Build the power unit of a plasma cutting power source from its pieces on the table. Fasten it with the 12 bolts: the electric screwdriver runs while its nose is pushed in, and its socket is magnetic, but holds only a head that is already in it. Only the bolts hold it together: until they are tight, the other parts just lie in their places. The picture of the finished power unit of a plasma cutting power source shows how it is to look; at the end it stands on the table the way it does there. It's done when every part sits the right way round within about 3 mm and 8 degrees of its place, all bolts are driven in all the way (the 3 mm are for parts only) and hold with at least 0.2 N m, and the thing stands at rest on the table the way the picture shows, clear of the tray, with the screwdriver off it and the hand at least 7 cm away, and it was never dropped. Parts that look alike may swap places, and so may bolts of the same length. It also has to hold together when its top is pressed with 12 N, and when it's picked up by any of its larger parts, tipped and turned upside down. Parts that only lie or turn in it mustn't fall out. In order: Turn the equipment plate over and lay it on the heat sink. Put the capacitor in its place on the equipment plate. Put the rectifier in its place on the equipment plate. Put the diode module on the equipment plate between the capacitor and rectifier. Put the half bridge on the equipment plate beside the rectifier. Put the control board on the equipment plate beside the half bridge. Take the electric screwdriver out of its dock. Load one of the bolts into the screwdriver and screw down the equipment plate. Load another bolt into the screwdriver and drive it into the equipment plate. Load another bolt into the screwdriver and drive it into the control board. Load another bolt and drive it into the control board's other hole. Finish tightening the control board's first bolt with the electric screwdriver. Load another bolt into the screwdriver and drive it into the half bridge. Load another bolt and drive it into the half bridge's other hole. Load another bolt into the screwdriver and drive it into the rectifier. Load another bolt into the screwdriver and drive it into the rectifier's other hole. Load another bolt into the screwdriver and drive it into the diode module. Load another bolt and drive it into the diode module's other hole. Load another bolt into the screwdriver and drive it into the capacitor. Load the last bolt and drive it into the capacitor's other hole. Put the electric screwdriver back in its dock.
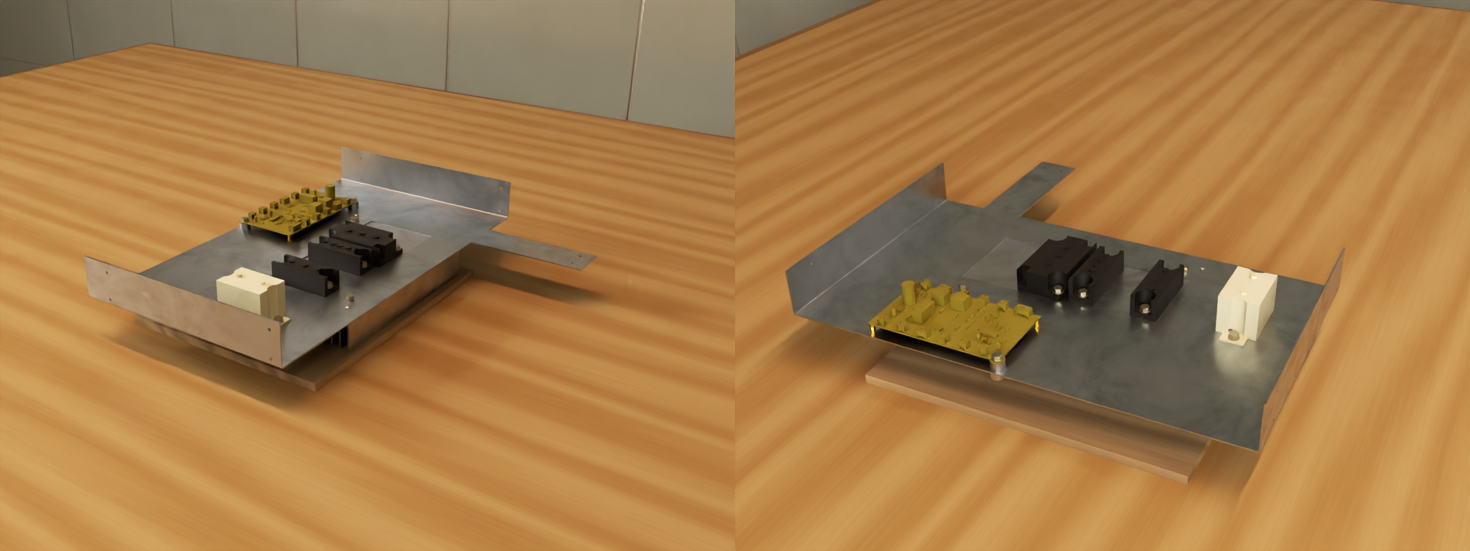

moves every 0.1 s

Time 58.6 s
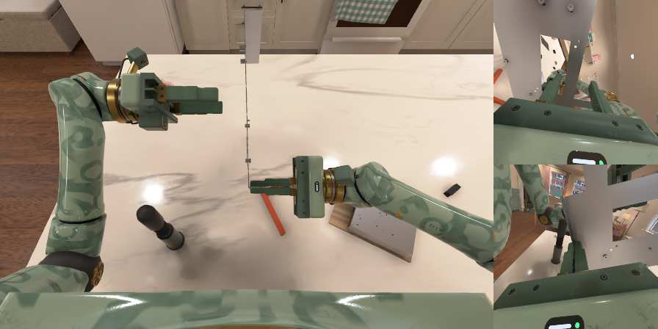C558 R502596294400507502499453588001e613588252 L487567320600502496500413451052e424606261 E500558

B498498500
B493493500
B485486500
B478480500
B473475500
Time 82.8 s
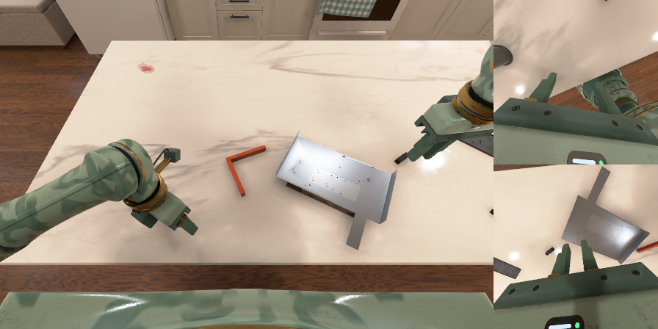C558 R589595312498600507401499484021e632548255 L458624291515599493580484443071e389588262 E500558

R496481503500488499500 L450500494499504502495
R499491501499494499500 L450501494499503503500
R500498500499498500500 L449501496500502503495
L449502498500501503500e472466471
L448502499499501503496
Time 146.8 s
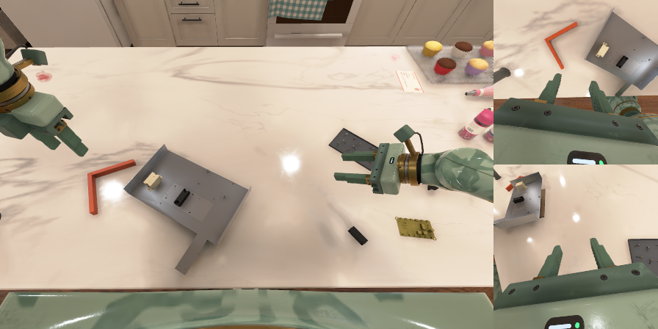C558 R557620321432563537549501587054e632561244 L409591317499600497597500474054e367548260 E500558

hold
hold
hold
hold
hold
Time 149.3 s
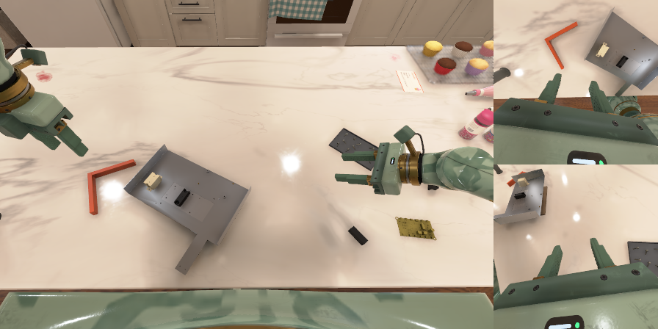C558 R557620320431563536543496590054e632561244 L409591317499600497597500474054e366548260 E500558

R503501491516480489500
R503501489521473487500
R503501487523469486500
R504501486524467486500
R504500486525466487500
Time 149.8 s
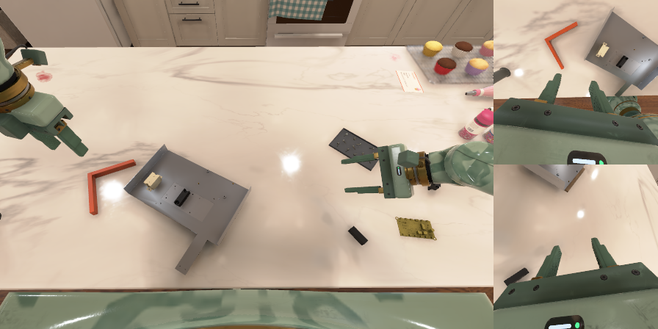C558 R560622313432568526485453587058e632561243 L409591317499600496597500474054e366548260 E500558

R504501486525465489500
R503503486524465491500
R503504486524465492505
R504503486525464493500
R504503485525464495500
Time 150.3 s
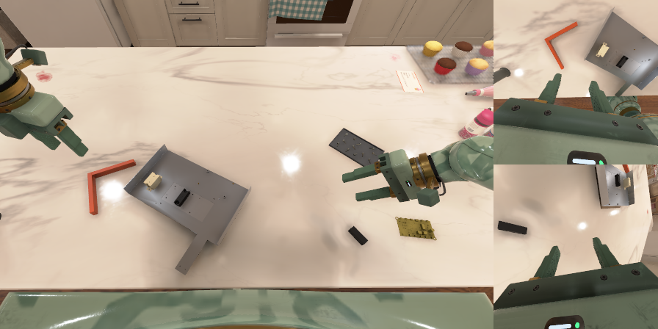C558 R564624306430571512434430528063e632562242 L409591317499600496597500474054e366548260 E500558

R504503486524464496500
R504504486523463497500
R505504486523463499500
R505504486523463501500
R505504486524463502500
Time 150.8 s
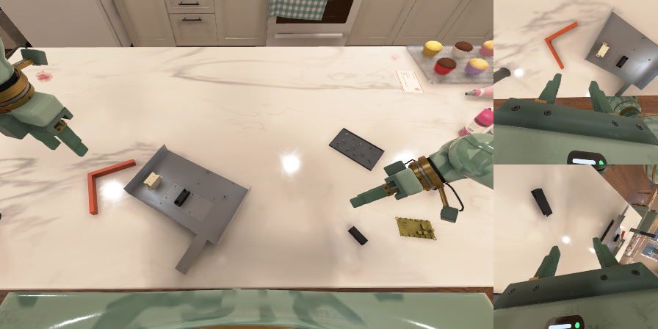C558 R567627300430571495440437450063e630565243 L409590317499600497597500474054e366548260 E500558

R505505486523462504500
R504505486522462505500
R504505486522463507500
R505506486522462508500
R504506486521463509500
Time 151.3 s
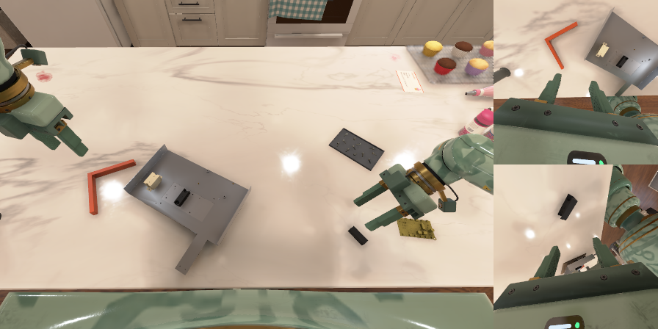C558 R569630294432569474501466406063e628570243 L409590317499600497597500474054e366548260 E500558

R504506486520463511500
R504507486518465511500
R504509488516469510500
R503513492512478508500
R502515496507487505500
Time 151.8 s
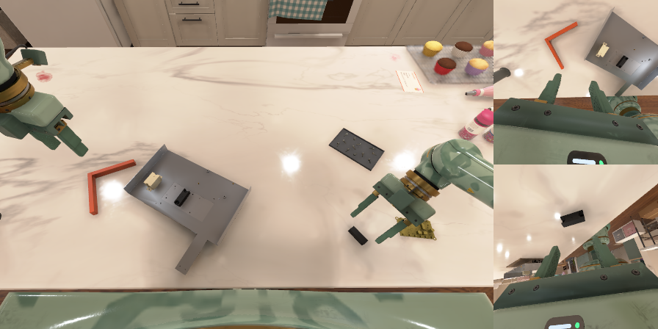C558 R569635289438567459554498416063e625575243 L409590317499600497597500474054e366548260 E500558

R501514498503494502500
R500511499
R500507499
hold
hold
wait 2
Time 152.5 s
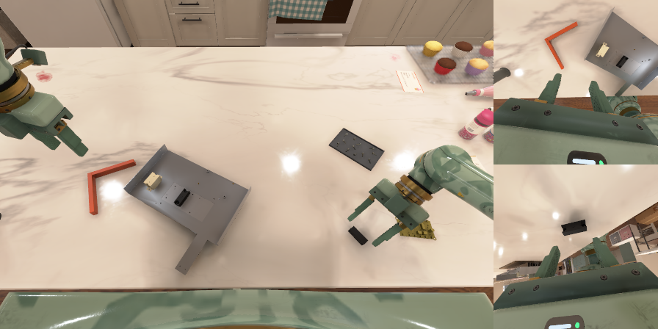C558 R570639289439567458557500418063e623578244 L409591317499600497597500474054e366548260 E500558

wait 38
R500501500
R502502500
R503505500
R504508500500499501500
R503511500
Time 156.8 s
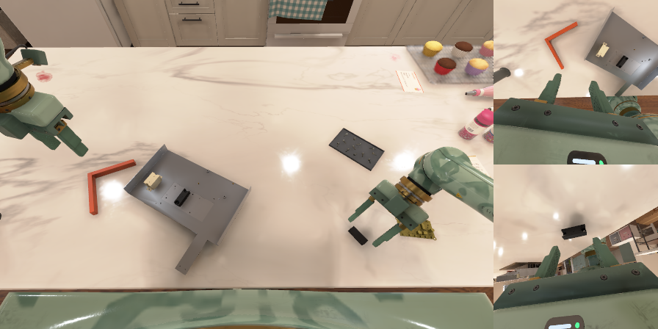C558 R571642289439567457557500418063e622579244 L409590317499600497597500474054e366548260 E500558

R502513499
R502513499
R501510500
R501507500
R501504500
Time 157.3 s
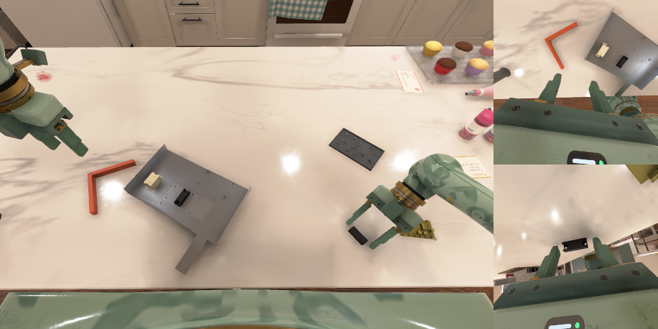C558 R572648289439566457558500418063e620582244 L409591317499600497597500474054e366548260 E500558

R500502500
hold
hold
R500500500500500500460
R500500500500500500460
R500499500500500500460
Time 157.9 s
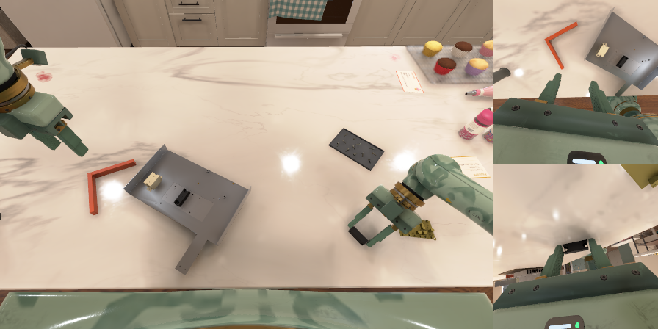C558 R572648289439567457558500418045e620583244 L409590317499600497597500474054e366548260 E500558

R500500500500500500490
R500500499500500500490
R500500499500500500490
hold
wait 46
R500498500
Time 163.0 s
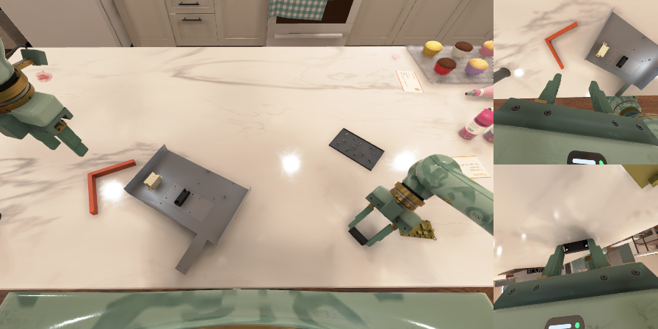C558 R572648289439566457558500418045e620583244 L409591317499600497597500474054e366548260 E500558

R499495500
R499489500
R499481500501500500500
R495476501503499501500
R485475502506496504500
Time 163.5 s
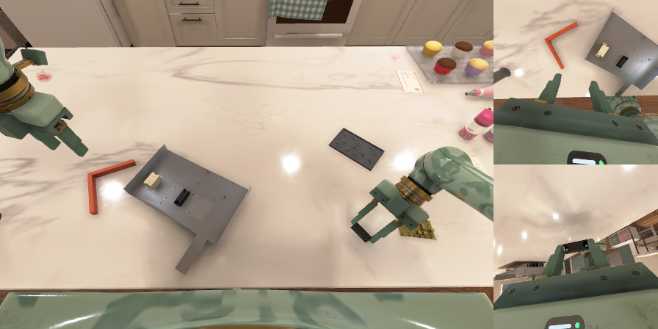C558 R570639289439568459559503419045e623579243 L409590317499600497597500474054e366548260 E500558

R474475504511493506500
R463478507516490508500
R456480509520488509500
R452483510522487509500
R450485510523487509500
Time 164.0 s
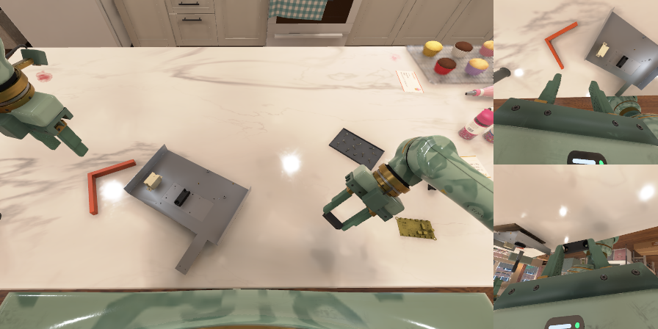C558 R547628294437571469571538441045e619583245 L409591317499600496597500474054e366548260 E500558

R449486510523487508500e475526507
R450488510523486506500
R451491510523486505500
R450492511524486505500e464525510
R449493511524486505500
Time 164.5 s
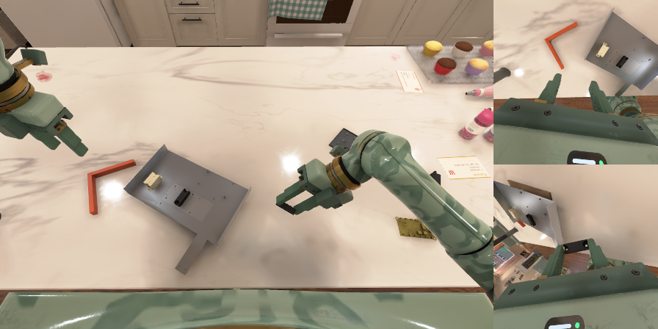C558 R519621299436575484576562484045e603597250 L409590317499600497597500474054e366548260 E500558

R450493511524486503500
R451495511525486502500e458518510
R451498511524486501500
R450500511524486500500
R450501511524486499500e457511505
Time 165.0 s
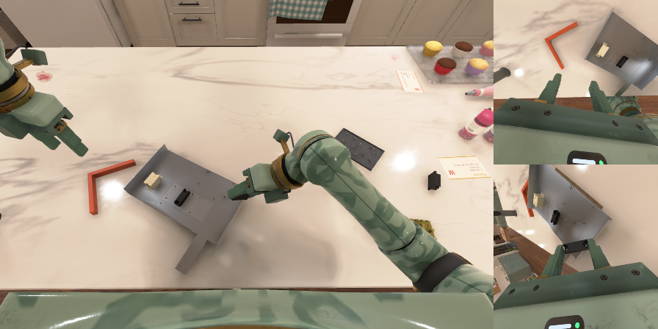C558 R491619305436577501573560534045e581606257 L409590317499600496597500474054e366548260 E500558

R452503510524486499500
R453504510525486498500
R452506511525486496500
R452508511524486495500e465499508
R452508510524487495500
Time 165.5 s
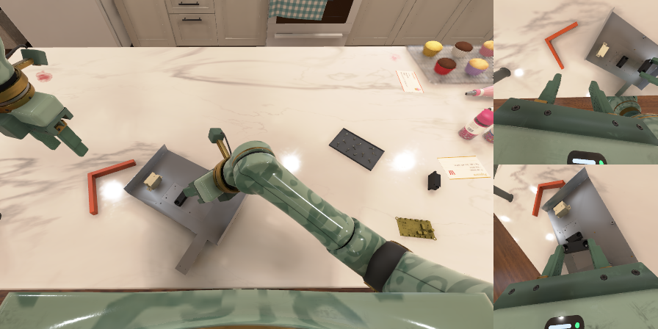C558 R465622310439577519561530573045e560607261 L409591317499600496597500474054e366548260 E500558

R454510508523487495500
R459513508521489495500
R469517507516491495500e478495505
R481520504510494497500
R491520502505497499500
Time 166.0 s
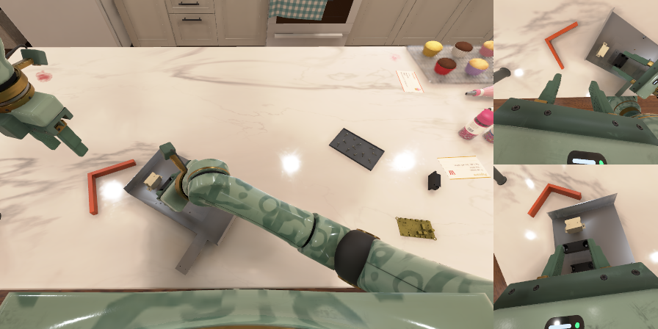C558 R447630313441574531549502587045e547604266 L409591317499600496597500474054e367548260 E500558

R498518501502499499500e501498503
R501514500
R502509499e504498506
R501505499
hold
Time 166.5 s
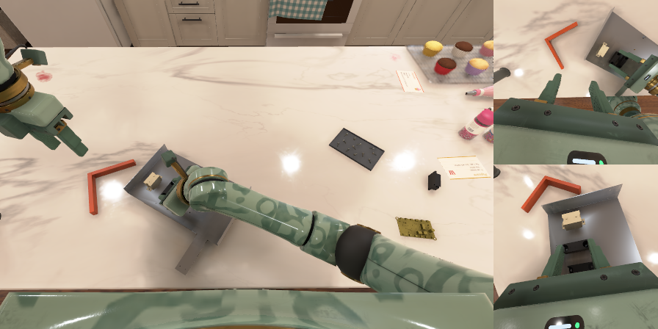C558 R447635313441574532548501587045e548603267 L409590317499600496597500474054e366548260 E500558

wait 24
R500500500
hold
R500501501499500500500
R500503501499500499500
R500503501
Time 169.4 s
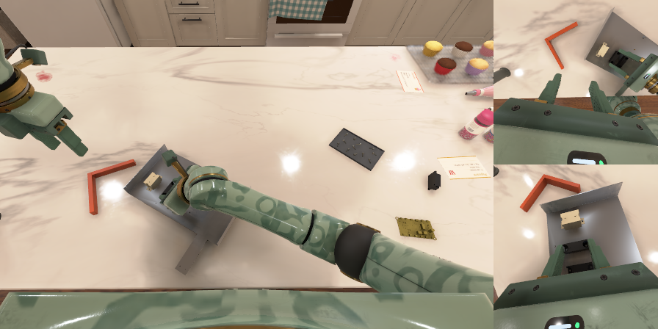C558 R447636314442575531548501587045e548603268 L409590317499600497597500474054e366548260 E500558

R500502500
R500501499
R500501499
hold
hold
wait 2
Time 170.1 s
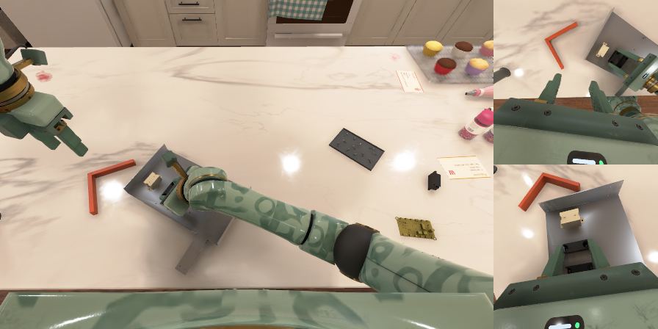C558 R447637314442575531548501587045e548603268 L409590317499600497597500474054e366548260 E500558

Re509485526
hold
hold
hold
hold
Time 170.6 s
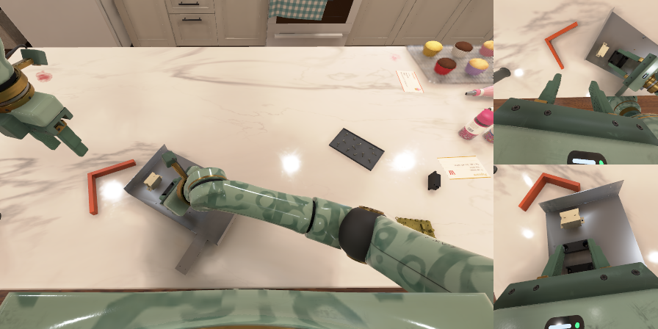C558 R447637314442575531549501587045e550599274 L409590317499600497597500474054e366548260 E500558

hold
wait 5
R500500500499500500515
R500500500499500500509
R500500500500500500500
hold
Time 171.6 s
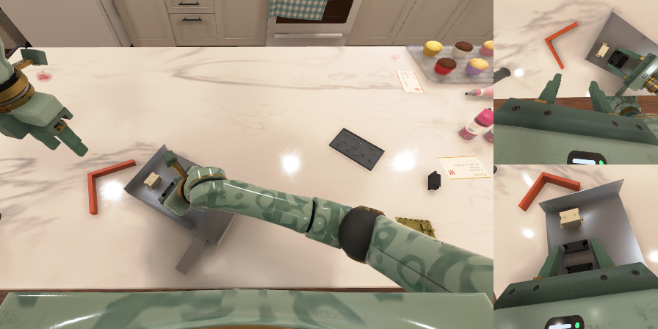C558 R447637314442575531549502587054e550599274 L409590317499600496597500474054e366548260 E500558

hold
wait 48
R500498500
R500494500
R501488500
R502481499
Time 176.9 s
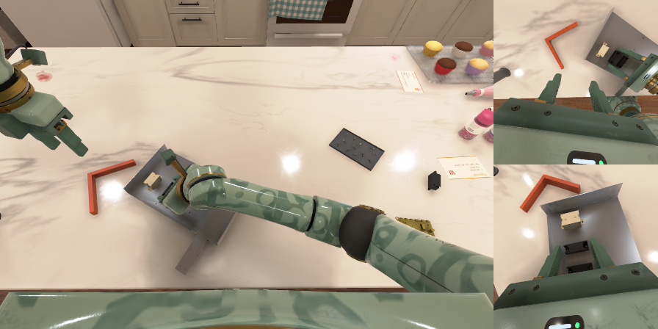C558 R447635314442575531548502587054e550599275 L409590317499600496597500474054e366548260 E500558

R508478500498503501500
R518479500494506502500
R530484501491510504505
R541490502488514506500e531509488
R549494502485516507500
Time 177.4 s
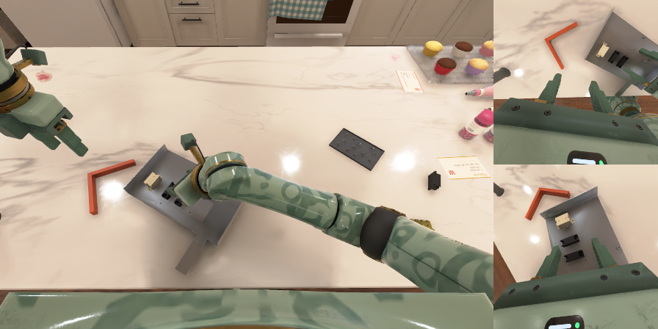C558 R459625315442576530560515578059e561600273 L409591317499600496597500474054e366548260 E500558

R552496502484517507500
R552496502484518506500e538504483
R551497502484519506500
R551498502484519506500
R551498503484518507500
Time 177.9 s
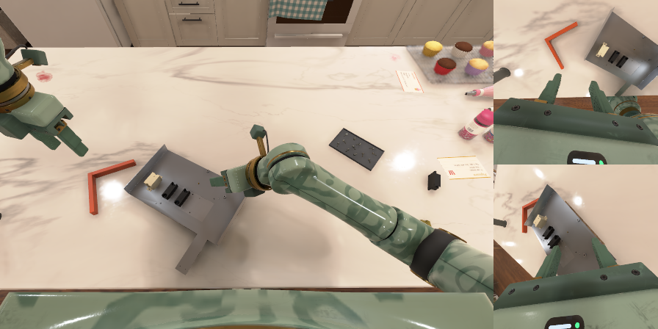C558 R487623316441576527578543546059e582602265 L409591317499600497597500474054e366548260 E500558

R554499504484518507505e538493483
R554499505484518506500
R554498504484519506500
R553498503484519506500e536484482
R553499503484519506500
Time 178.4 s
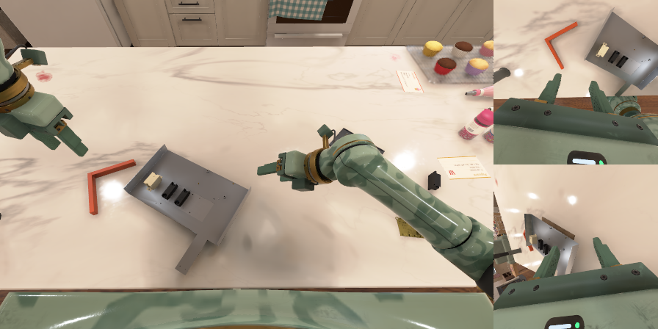C558 R520622319441576525579562497064e606594253 L409591317499600497597500474054e366548260 E500558

R552500503485518506500
R552501503485518506500
R552500504485519506504e528478483
R552500503485519506500
R551502501485519506500
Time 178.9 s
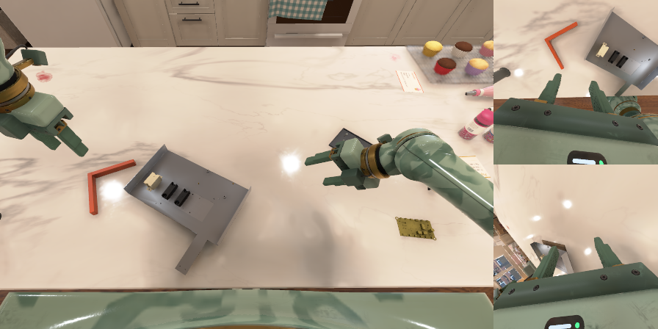C558 R546622321440576524564564458068e619583245 L409591317499600496597500474054e366548260 E500558

R551503501485519505500
R552503502485519505500
R552503502486518505500
R554503502486519505500e513479490
R554503502485519505500
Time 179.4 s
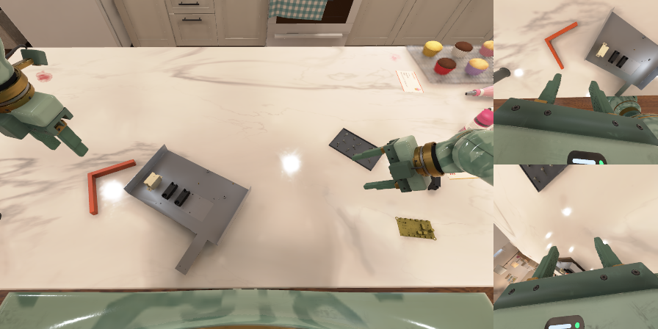C558 R576624322441577525535553423068e629569238 L409591317499600497597500474054e366548260 E500558

R552503502485519505500
R551503502486519505500
R551504502486519505500
R552506503486520505500
R552506503486520505500
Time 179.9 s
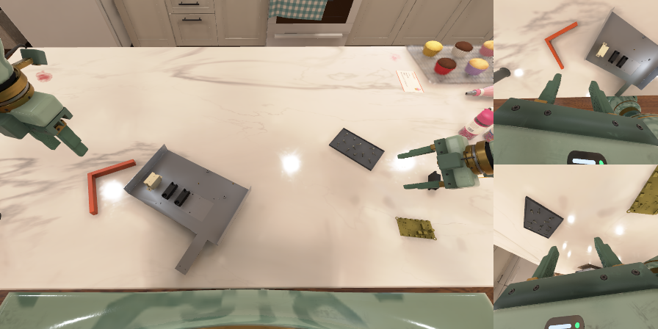C558 R605627323442577526498530405068e632563238 L409590317499600497597500474054e366548260 E500558

R551506503486519505500
R551507503486519504500
R547509503487518503500
R542511503488516503500
R530514501491512502500
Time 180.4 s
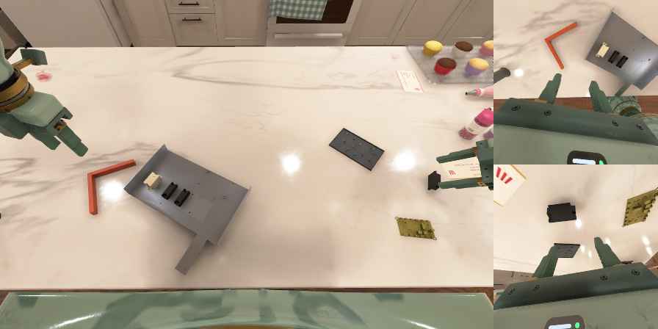C558 R632632324443578526464505407068e629567247 L409590317499600497597500474054e366548260 E500558

R517517501495507501500
R508516501498503500500
R502512500
R500507500
hold
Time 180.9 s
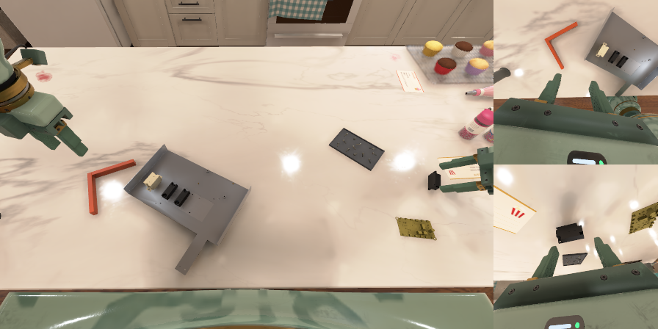C558 R637639323444578526457500410068e625570253 L409590317499600497597500474054e366548260 E500558

hold
hold
hold
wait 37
R501500500
R502501500
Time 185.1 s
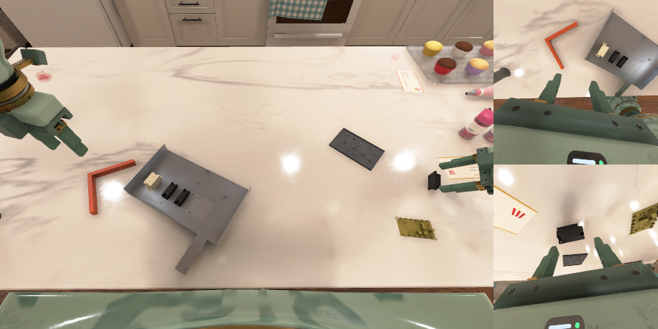C558 R637639324444579526457500410068e625571253 L409590317499600497597500474054e366548260 E500558

R503504501
R504507502
R504510502
R503512502
R501511501
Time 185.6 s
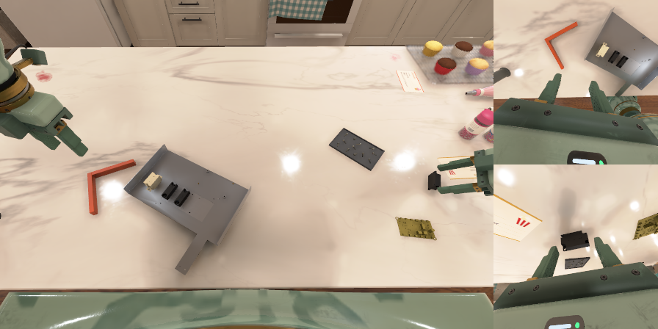C558 R639643324444578526457500410068e621572259 L409590317499600497597500474054e366548260 E500558

R500509499
R500506499
R500503500
R501501500
hold
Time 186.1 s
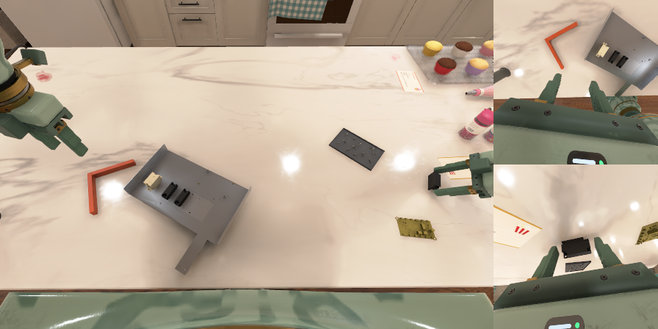C558 R639646324444579526457500409068e619573262 L409590317499600497597500474054e366548260 E500558

R500500499
R500500499500500500460
R500499500500500500460
R500500500500500500490
R500500500500501500490
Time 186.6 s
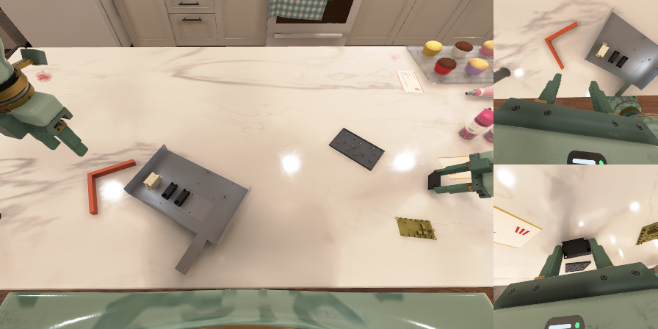C558 R639646324444579526458500409051e619573263 L409590317499600496597500474054e366548260 E500558

R500499500500500500490
R500499499500500500500
hold
hold
hold
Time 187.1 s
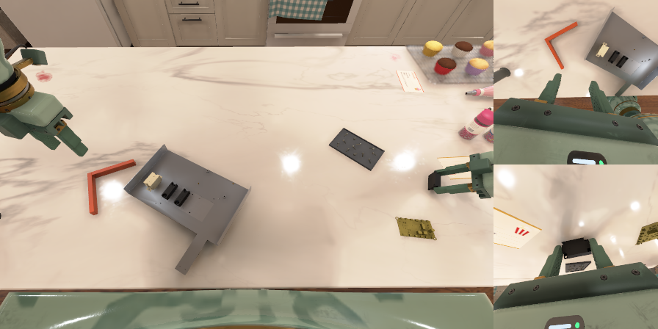C558 R639646324444579526457500410051e620573262 L409590317499600497597500474054e366548260 E500558

hold
hold
hold
hold
hold
hold
hold
hold
R500500500
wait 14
R500499500
R500496500
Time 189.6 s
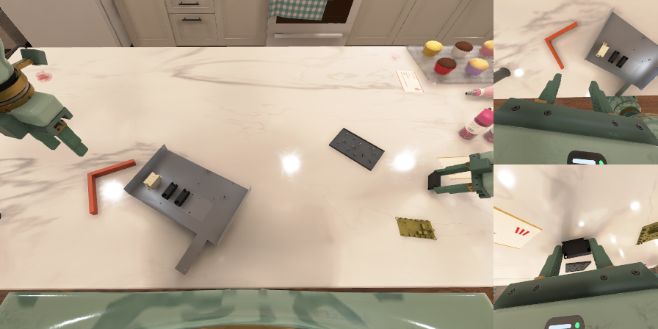C558 R639646324444579526457500410051e619573262 L409590317499600496597500474054e366548260 E500558

R500492500
R499484500
R497477499501499500500
R490476498504495500500
R480477497507491499500
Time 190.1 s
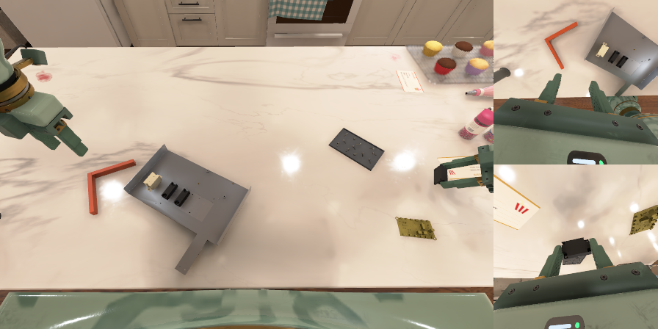C558 R636636324444578527462504408051e625571253 L409590317499600496597500474054e366548260 E500558

R466480496510486498500e515487469
R456483494514482498500
R450486493516480497500
R449487494516479497500
R448488494516479497500
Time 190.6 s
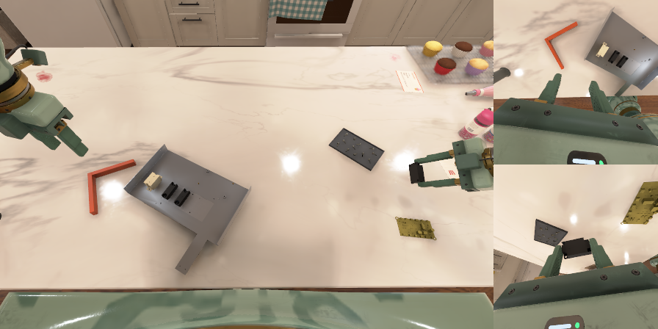C558 R611628322440576527496530405051e631564238 L409591317499600496597500474054e366548260 E500558

R448489495517479497500
R446489494518479496500
R446489494518480496500
R447490493517481496500
R448492492517481495500
